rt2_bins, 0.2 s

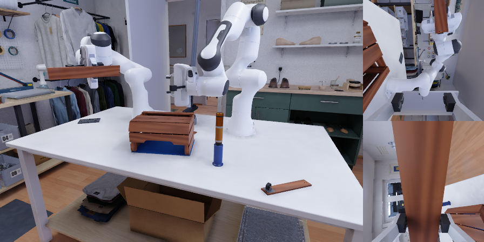R 604 -227 404, 56 79 -25, -14 -20 -97, 49. L 419 52 329, 0 -100 0, -1 0 100, 62. Camera 1372 523 468, -88 -38 -29, -39 92 -1

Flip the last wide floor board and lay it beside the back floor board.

0 111 159 119 137 121 156 132 128 128 128 128 128 128 58
